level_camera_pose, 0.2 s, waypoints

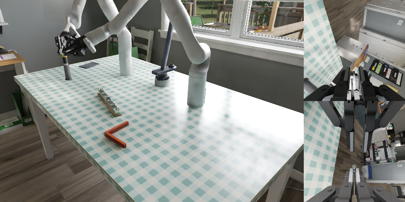R -525 324 1306, -1 42 -91, -37 -84 -38, 2. L -470 312 1259, -91 43 -1, -40 -85 -34, 15. Camera 1339, 0 44 90, 100 1 0
R369581576499542409463416462002 L382578565409543499460415466015

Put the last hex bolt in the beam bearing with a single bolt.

R368582571498538408461415465000
